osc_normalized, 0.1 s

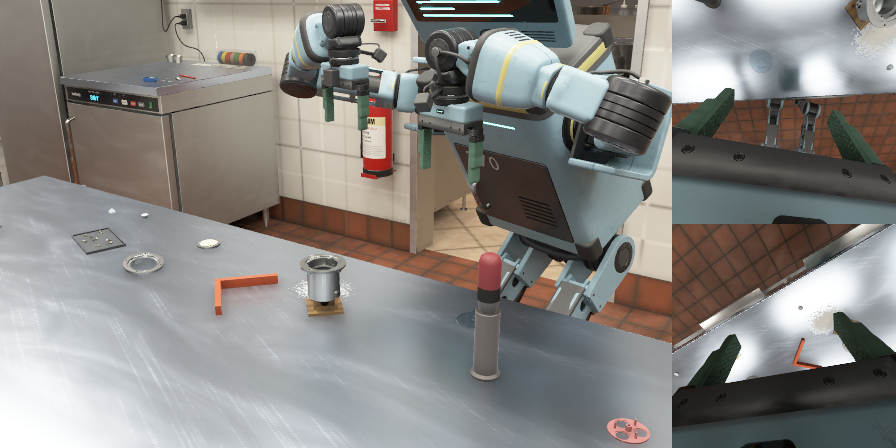R 376 -213 317, 0 0 -100, 0 100 0, 110. L 409 138 286, 0 -1 -100, 0 -100 1, 110. Base. Camera 1278 1011 630, -54 -77 -34, -81 59 -3

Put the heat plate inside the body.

[0.000, 0.000, 0.000, 0.000, 0.000, 0.000, -1.00, 0.000, 0.000, 0.000, 0.000, 0.000, 0.000, -1.00, 0.044, -0.102, 0.044]
